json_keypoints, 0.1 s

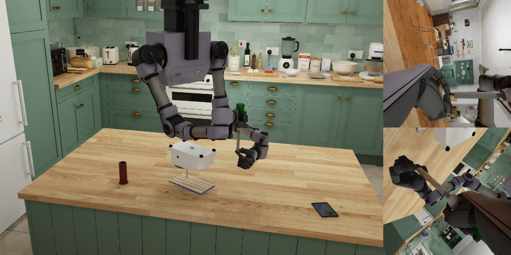R 472 62 386, 37 92 -14, -89 31 -32, 0, tips 33 78 94, 26 110 122, 5 36 69, -10 31 66, -25 27 67. L 447 -1 243, -27 -88 39, -84 42 35, 0, tips 16 -39 108, 21 -51 109, 5 -44 67, -12 -42 59, -28 -39 54. Base. Camera 1509 -1100 901, -74 58 -33, 62 79 1
{"right": {"points": [427.6, -48.3, 402.7, 481.1, 58.8, 389.7, 463.2, 65.1, 383.2], "thumb": [32.5, 78.2, 94.5], "index": [26.4, 109.9, 121.6], "middle": [5.0, 36.1, 68.5], "ring": [-10.5, 31.2, 66.0], "little": [-24.7, 27.2, 67.1]}, "left": {"points": [479.4, 104.4, 196.1, 438.2, 3.2, 246.8, 454.9, -5.1, 239.8], "thumb": [15.8, -39.1, 108.2], "index": [21.2, -50.7, 109.4], "middle": [5.0, -43.7, 66.9], "ring": [-11.6, -41.8, 59.2], "little": [-27.5, -39.3, 54.0]}, "base": [0.0, 0.0, 0.000]}

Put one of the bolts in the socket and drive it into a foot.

{"right": {"points": [427.7, -48.4, 403.8, 481.2, 58.7, 390.1, 463.3, 64.9, 383.6], "thumb": [32.6, 78.0, 93.7], "index": [26.4, 110.4, 120.8], "middle": [5.0, 42.9, 58.4], "ring": [-11.5, 40.2, 48.5], "little": [-27.2, 37.7, 45.0]}, "left": {"points": [479.0, 104.4, 197.1, 437.8, 3.2, 247.8, 454.6, -5.2, 240.8], "thumb": [17.4, -42.2, 107.2], "index": [21.2, -46.9, 107.1], "middle": [5.0, -43.7, 67.0], "ring": [-11.7, -41.7, 59.3]}, "base": [0.1, -0.1, 0.000]}
